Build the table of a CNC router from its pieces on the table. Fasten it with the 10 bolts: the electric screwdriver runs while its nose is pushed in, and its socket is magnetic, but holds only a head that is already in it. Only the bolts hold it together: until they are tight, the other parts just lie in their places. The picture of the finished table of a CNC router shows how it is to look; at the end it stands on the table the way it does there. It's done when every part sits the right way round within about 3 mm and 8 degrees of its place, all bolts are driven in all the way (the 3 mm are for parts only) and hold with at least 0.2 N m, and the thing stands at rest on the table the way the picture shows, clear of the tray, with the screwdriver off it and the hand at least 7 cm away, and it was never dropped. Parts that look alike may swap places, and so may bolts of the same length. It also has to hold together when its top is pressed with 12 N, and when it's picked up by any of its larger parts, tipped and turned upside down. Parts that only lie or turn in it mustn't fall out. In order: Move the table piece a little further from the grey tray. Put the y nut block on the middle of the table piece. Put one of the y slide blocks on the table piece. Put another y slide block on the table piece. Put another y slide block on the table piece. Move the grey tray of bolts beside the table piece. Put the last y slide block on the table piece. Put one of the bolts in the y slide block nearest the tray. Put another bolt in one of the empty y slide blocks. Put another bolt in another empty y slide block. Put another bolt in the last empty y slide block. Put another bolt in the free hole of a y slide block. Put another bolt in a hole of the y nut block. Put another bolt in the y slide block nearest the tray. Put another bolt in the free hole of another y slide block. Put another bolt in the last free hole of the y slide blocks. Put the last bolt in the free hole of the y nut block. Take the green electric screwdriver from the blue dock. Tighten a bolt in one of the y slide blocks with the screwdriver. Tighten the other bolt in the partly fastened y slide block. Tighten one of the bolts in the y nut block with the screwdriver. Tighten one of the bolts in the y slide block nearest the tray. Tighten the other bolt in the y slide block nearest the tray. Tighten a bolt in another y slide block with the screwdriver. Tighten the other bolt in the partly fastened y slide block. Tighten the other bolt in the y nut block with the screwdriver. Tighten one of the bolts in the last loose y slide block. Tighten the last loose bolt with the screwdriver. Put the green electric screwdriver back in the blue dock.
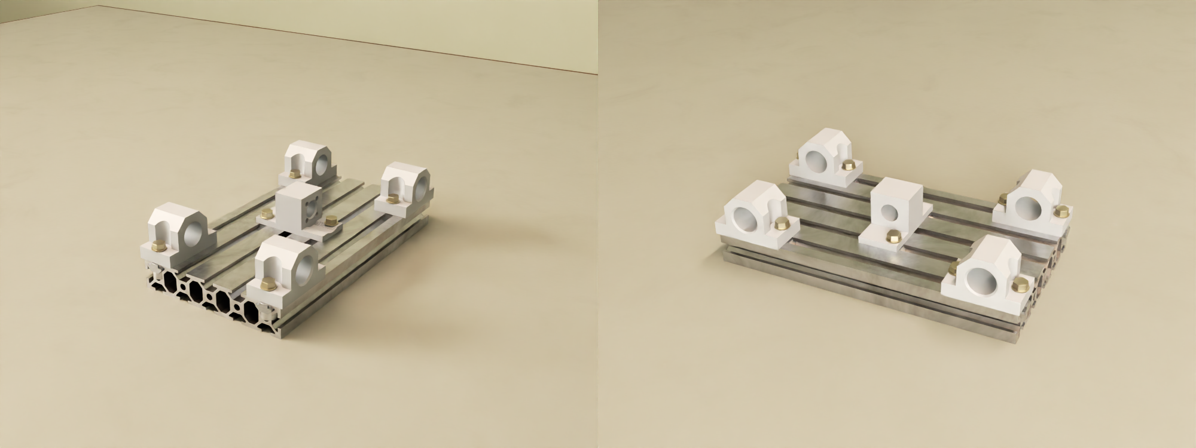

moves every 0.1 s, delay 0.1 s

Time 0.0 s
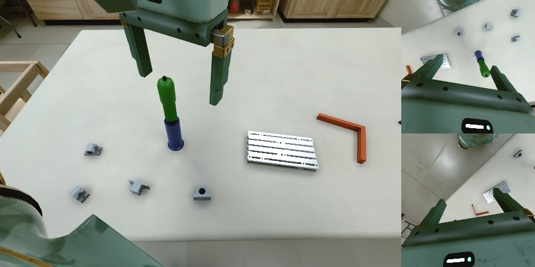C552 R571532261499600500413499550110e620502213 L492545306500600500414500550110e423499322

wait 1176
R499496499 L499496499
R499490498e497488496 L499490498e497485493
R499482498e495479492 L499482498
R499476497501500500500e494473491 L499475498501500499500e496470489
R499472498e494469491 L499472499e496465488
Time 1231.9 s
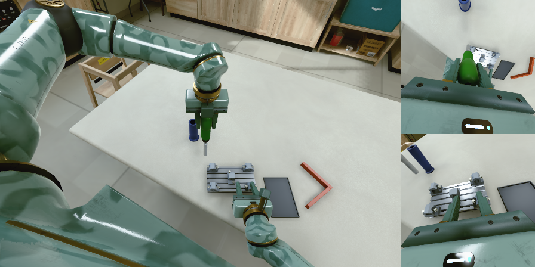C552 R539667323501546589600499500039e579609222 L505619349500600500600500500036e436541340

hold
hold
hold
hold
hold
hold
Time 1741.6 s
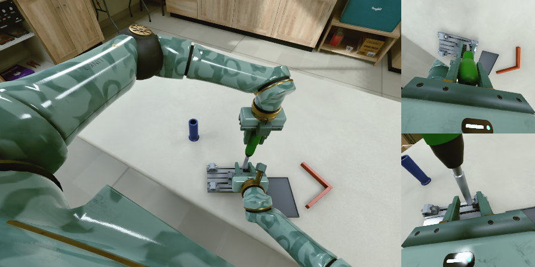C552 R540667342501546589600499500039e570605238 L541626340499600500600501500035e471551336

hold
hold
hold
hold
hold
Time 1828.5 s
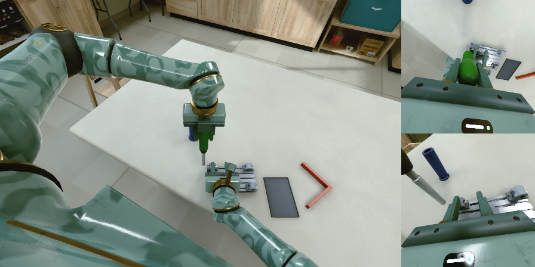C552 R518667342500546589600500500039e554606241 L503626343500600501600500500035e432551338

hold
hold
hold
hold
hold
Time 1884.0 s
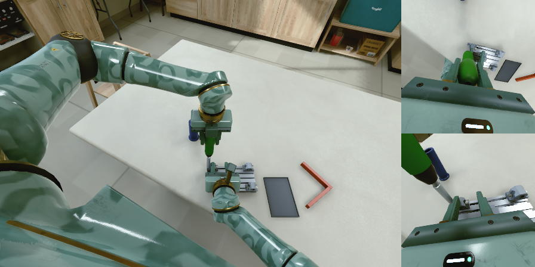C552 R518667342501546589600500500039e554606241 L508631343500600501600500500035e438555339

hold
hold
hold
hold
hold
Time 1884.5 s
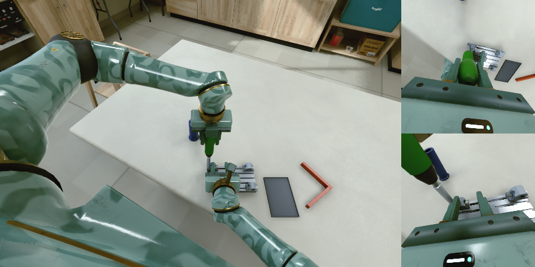C552 R518667342500546589600500500039e554606241 L508631343500600501600500500035e438555339

hold
hold
L500503500
hold
hold
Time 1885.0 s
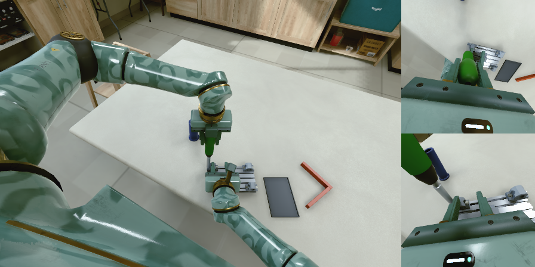C552 R518667342501546589600500500039e554606241 L508631343500600501600500500035e438555339

L499503499
hold
L500503500
L500503500
hold
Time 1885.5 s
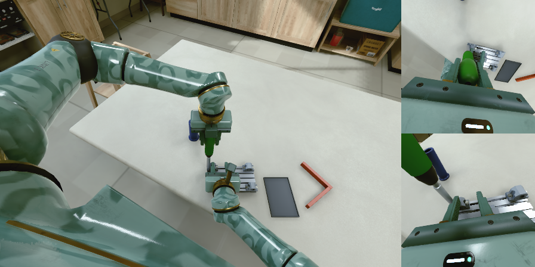C552 R518667342501546589600500500039e554606241 L508632343500600501600500500035e438555339

hold
L499504500
hold
hold
hold
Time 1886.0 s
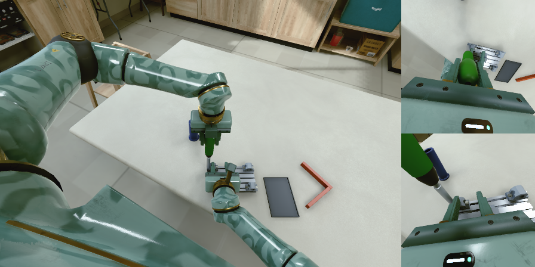C552 R518667342501546589600500500039e554606241 L508632343500600501600500500035e438555339

hold
hold
hold
L500504500
hold
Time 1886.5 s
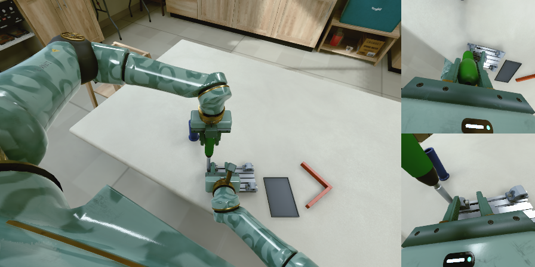C552 R518667342501546589600500500039e554606241 L508632343500600501600500500035e438555339

hold
hold
hold
hold
L499504499
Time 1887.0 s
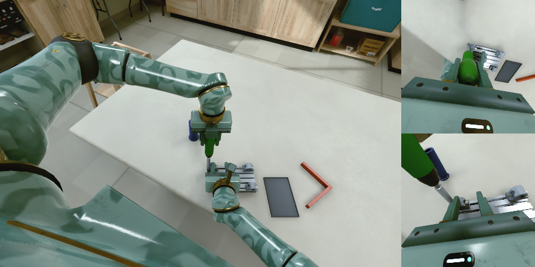C552 R518667342501546589600500500039e554606241 L508632343500600501600500500035e438555339

hold
hold
L500503500
hold
hold
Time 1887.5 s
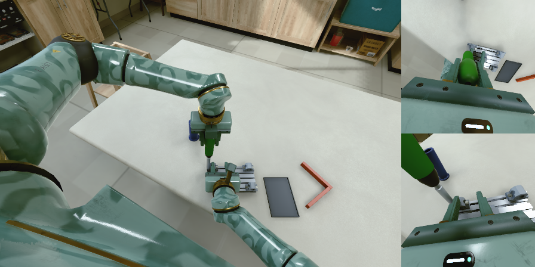C552 R518667342501546589600500500039e554606241 L508633343500600501600500500035e438555339

L499504500
hold
hold
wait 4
L500504499
hold
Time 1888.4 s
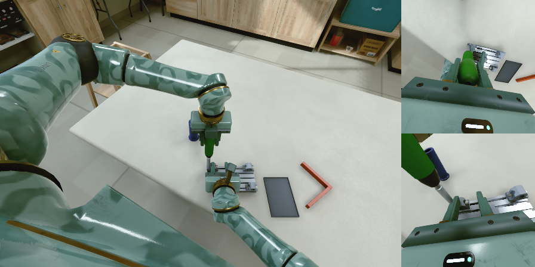C552 R518667342501546589600500500039e554606241 L508633343500600501600500500035e438556339

hold
hold
hold
hold
hold
Le494524493
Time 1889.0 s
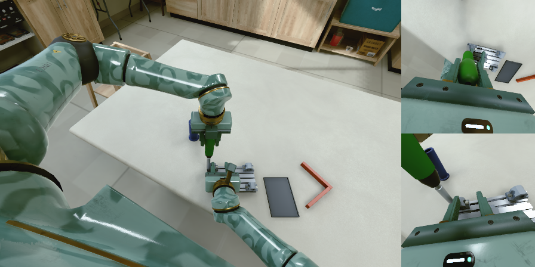C552 R518667342501546589600500500039e554606241 L508633343500600501600500500035e438556339

hold
hold
L499503500
hold
hold
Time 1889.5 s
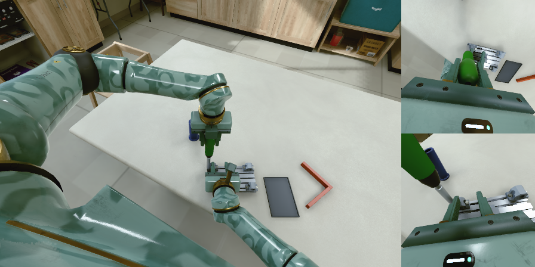C552 R518666342501546589600500500039e554606241 L508633343500600501600500500035e437561337

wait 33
L500502500
L500497499
L500490498
L500484499
L500476500
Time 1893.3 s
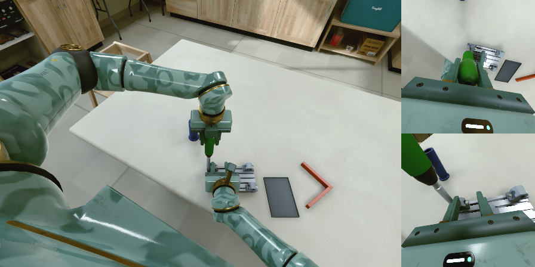C552 R517664345500546589600500500039e554604244 L507626345500600501600500500035e436557339

L500476500
L500477499
L500477500
L501478500
L508482498
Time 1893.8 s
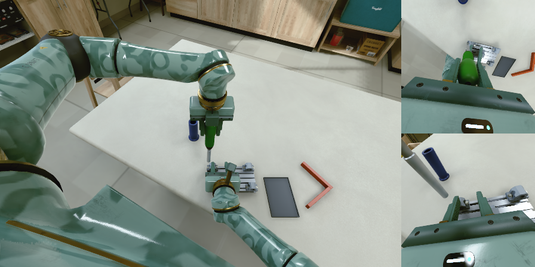C552 R518666342501546589600500500039e554606241 L508616342500600501600500500035e435553339

L516487497
L522496496
L525506496
L517517497
L507524500
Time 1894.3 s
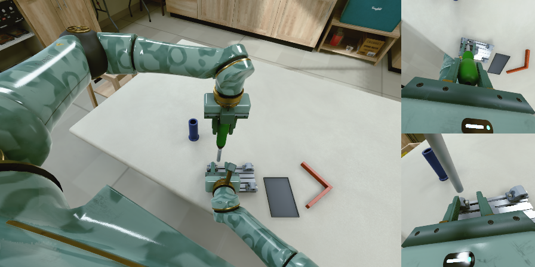C552 R518666342501546589600500500039e554606241 L518617341500600501600500499035e445554339

L500522500
L498516499
L499508499
hold
hold
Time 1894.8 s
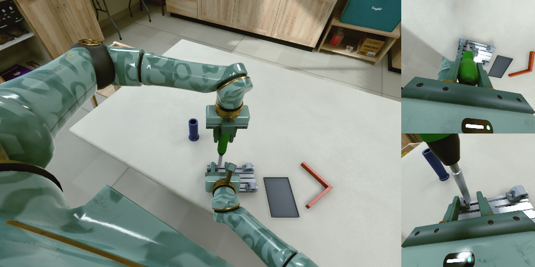C552 R518666342500546589600500500039e554606241 L518625341500600501600500500035e446558338

hold
hold
hold
hold
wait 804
L498500501
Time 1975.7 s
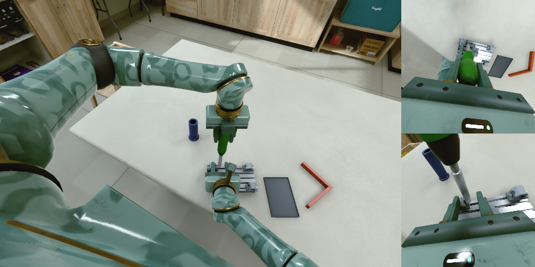C552 R518666342500546589600500500039e554606241 L518625341500600501600500500035e446558338

L495504504
L494507504
L497508502
L499506500501500501500
hold
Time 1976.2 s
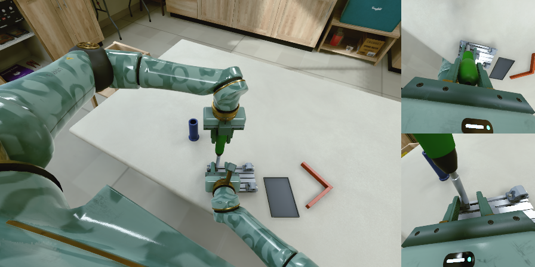C552 R518666342500546589600500500039e554606241 L516629342500600501600500500035e445560338

hold
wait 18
L500500500
hold
L499501499
L499501499
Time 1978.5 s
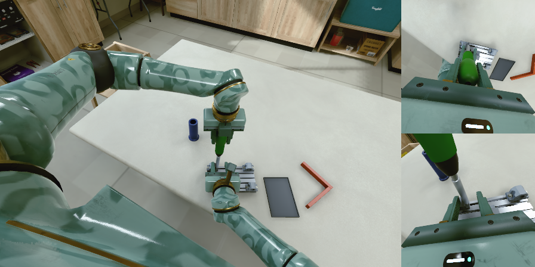C552 R518666342500546589600500500039e554606241 L516629342499600502600501500035e445560338

L499501499499500501500
L500501500
L500501499
L499502499
L498503499
